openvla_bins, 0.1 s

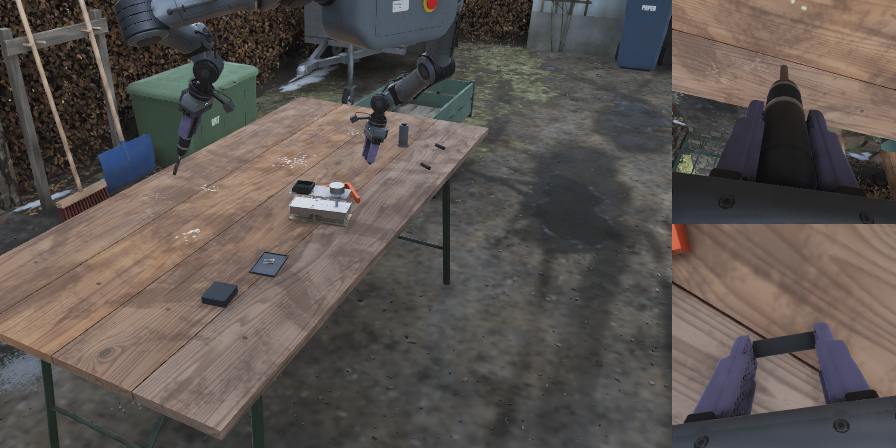R 121 -251 2317, -21 88 42, -26 -46 85, 48. L -420 -265 1773, -40 71 57, -37 45 -81, 33. Base. Camera 975, 0 -88 -48

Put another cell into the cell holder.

128 128 128 128 128 128 104 128 128 128 128 128 128 1 128 128 128
